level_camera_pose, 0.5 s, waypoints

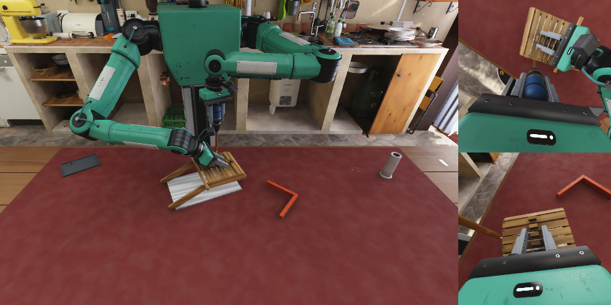R -21 602 746, 69 67 29, 39 0 -92, 30. L -45 447 816, -1 100 -1, -85 -1 -52, 36. Base. Camera 700, 0 60 80, 100 -1 0
R495650436569567529539500408030 L489612454499600499415499448036 B500500500

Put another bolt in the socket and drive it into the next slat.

R495651437568567529540500408030 L489613454499600500415499448000
